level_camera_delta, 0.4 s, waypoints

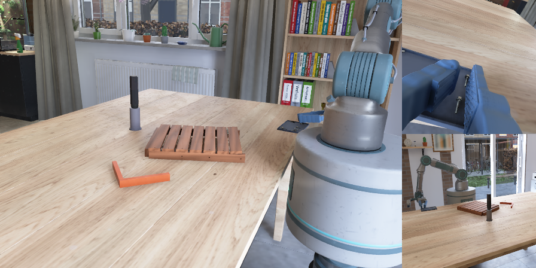R 436 372 1380, -87 25 43, 45 -1 90, 12. Base. Camera 405, 1 32 95, 100 -3 0

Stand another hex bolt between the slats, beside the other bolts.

R499514501500499500498
